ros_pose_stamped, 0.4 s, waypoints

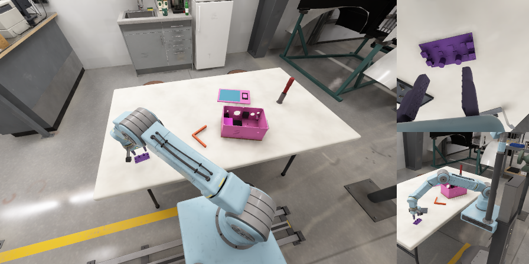R 540 413 813, 0 -1 -100, -17 99 0, 53. Base. Camera 13 165 1564, 61 -16 -78, -25 -97 0
pose: {position: {x: 0.5403, y: 0.4126, z: 0.8133}, orientation: {x: 0.086, y: -0.996, z: 0.002, w: 0.002}}
gripper: {position: 0.0526}
base: {forward: 0.0000, left: 0.0000, turn_left: 0.000}

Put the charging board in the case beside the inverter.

pose: {position: {x: 0.5374, y: 0.4129, z: 0.7866}, orientation: {x: 0.086, y: -0.996, z: -0.001, w: 0.001}}
base: {forward: 0.0000, left: 0.0001, turn_left: 0.000}
